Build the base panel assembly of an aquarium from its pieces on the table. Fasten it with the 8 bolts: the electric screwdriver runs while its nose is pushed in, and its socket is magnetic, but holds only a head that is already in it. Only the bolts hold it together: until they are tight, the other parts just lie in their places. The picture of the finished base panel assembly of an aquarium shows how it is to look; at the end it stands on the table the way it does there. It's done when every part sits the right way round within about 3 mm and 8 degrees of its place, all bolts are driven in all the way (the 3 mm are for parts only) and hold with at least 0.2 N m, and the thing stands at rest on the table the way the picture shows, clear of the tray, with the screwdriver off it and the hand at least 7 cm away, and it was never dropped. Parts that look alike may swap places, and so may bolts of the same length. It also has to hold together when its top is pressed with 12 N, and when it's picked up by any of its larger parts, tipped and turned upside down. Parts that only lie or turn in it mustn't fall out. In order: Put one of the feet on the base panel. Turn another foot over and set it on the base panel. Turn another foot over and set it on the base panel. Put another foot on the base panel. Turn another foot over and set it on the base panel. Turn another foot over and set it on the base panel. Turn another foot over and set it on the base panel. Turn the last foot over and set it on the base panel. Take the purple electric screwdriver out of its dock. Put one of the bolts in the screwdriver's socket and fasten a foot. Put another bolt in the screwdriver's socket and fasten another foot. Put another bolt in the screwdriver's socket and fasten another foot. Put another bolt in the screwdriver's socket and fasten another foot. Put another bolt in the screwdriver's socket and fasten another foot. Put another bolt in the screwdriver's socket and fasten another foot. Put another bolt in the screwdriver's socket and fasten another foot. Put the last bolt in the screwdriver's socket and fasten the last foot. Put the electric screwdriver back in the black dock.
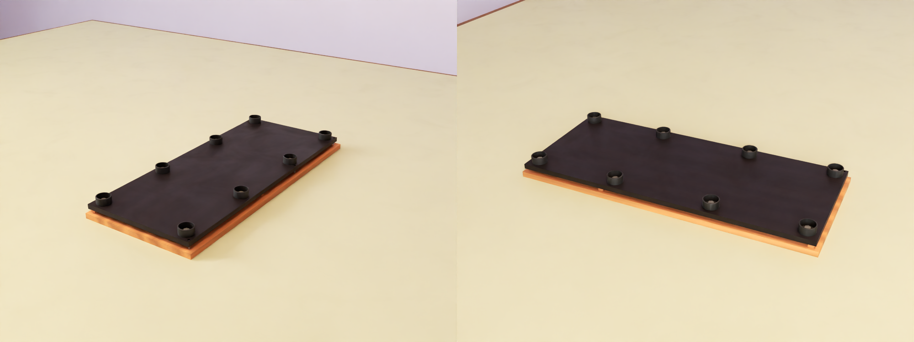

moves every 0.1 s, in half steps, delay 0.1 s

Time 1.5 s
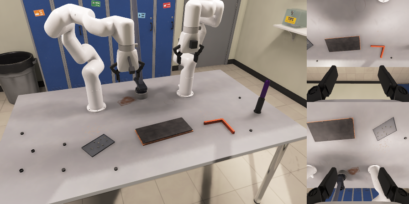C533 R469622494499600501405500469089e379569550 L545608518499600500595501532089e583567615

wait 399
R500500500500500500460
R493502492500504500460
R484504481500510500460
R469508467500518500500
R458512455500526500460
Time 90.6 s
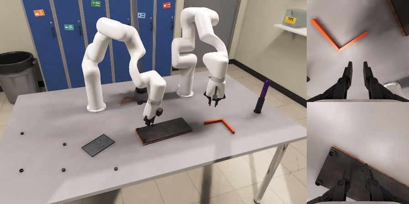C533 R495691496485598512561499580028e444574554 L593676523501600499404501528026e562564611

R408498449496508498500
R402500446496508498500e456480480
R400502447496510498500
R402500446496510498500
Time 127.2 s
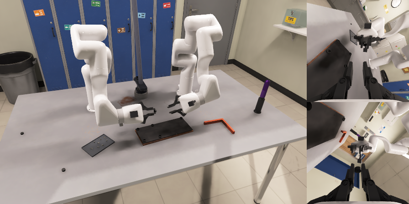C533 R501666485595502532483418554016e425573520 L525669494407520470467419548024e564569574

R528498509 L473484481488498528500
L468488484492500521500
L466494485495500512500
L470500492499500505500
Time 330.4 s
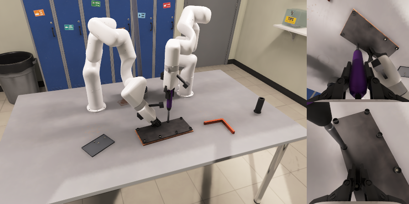C533 R508696499562578503505500400010e436570547 L525654509501600500447501415030e562564604

L501508502
hold
hold
L500508500
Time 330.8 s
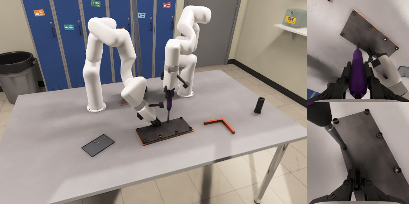C533 R508696499562578503505500400010e436570547 L525654509501600500447501415030e562564604

hold
hold
L501508502
hold
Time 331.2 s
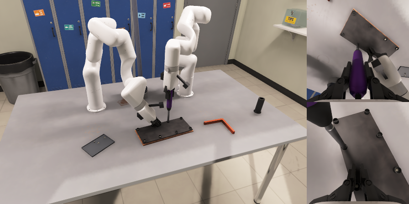C533 R508696499562578503505500400010e436570547 L525655509501600500447501415030e562564604

hold
hold
hold
hold
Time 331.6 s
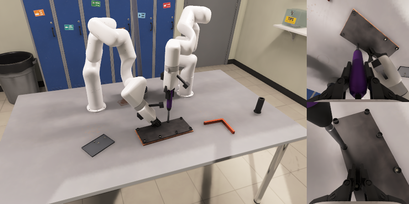C533 R508696499562578503505500400010e436570547 L525655509501600500447501415030e562564604

hold
L500508500
hold
hold
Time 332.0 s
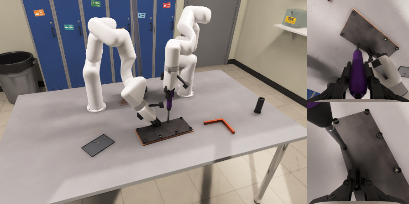C533 R508696499562578503505500400010e436570547 L525655509501600500447501415030e562564604

L501508502
hold
hold
hold
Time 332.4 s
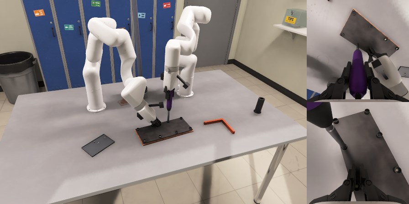C533 R508696499562578503505500400010e436570547 L525655509501600500447501415030e562564604

hold
hold
hold
hold
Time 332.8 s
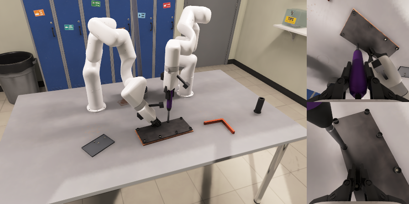C533 R508696499562578503505500400010e436570547 L525655509501600500447501415030e562564604

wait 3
L500504500
L500498500
L500494500
L501494502
L500494500
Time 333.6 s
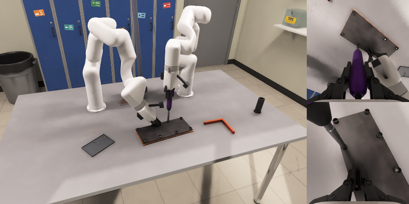C533 R508696499562578503505500400010e436570547 L525654509501600500447500415030e563564604

L499490498
L499484498
L500474500
L500468500
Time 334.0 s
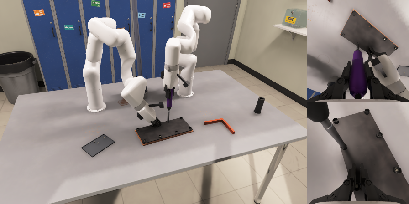C533 R508696499562578503505500400010e436570547 L525652509501600500447500415030e563564605

L499460498
L499466498
L500482500
hold
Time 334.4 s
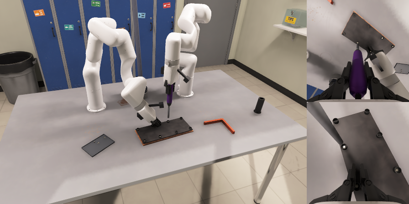C533 R508696499562578503505500400010e436570547 L525646509501600500447500415030e563564606

hold
hold
hold
L500498500
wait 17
R500504500
R500498500
R494488497499502503504
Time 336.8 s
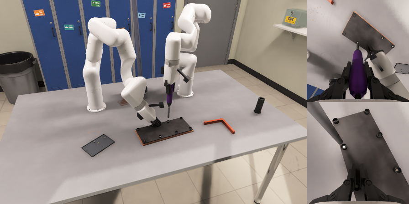C533 R508696499562579503505500400010e436570547 L525646509501600500447500415030e563564606

R481478491502508503500
R462476483503514505500
R438484474505522509500
R421490467504530511497
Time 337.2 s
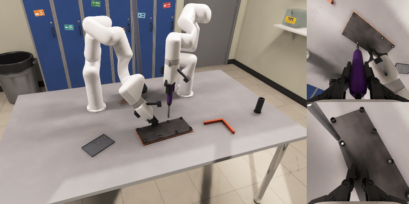C533 R503692497559581500498501400014e430568546 L525646509501600500447500415030e563564606

R411496462504534511500
R405500460504536511500
R401500458503538510500
R402500460503538510500
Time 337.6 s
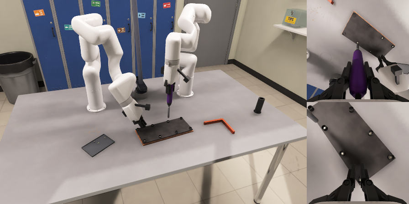C533 R484691489551585489473504404011e418565543 L525646509501600500447500415030e563564606

R404500463502538508500
R402500460502538508500e445500488
R401500461501538506500
R408500461499538505500
